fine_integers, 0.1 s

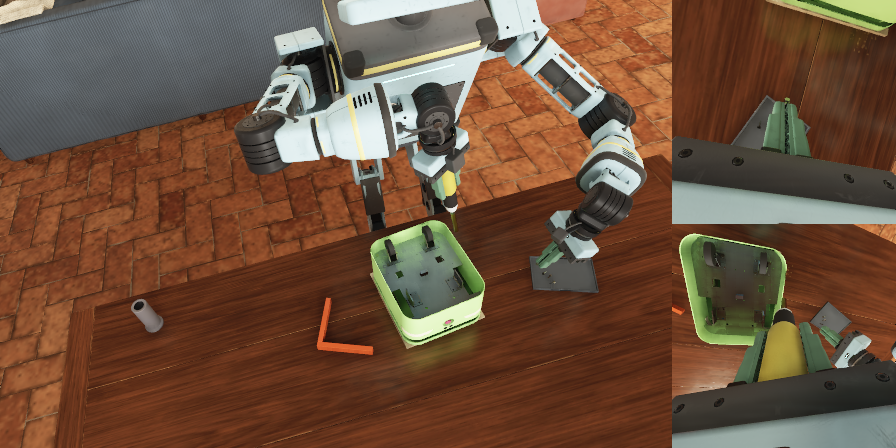R 427 -32 1085, 3 17 -99, -48 86 14, 36. L 522 175 850, -8 -43 -90, -99 -5 11, 2. Base. Camera 1095 -323 1862, -64 5 -77, 23 97 -13
42668,-3235,108542,-7630,29683,2418,3566,52234,17467,84983,20099,-18614,3386,168,0,0,0

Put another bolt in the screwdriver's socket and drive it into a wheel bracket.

47056,-2544,107678,-7478,28492,4898,2565,53034,13573,86445,17434,-18642,5271,18,2,-17,-1
